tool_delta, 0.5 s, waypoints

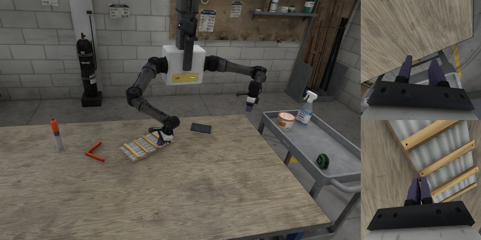R -64 906 1137, -36 93 8, -41 -24 88, 6. L 547 801 1448, 0 100 0, 45 0 89, 39. Base. Camera 969, 4 54 84, 100 -6 0

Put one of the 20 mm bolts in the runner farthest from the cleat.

R602464521499525537494 L500500500500501500500 B500500500
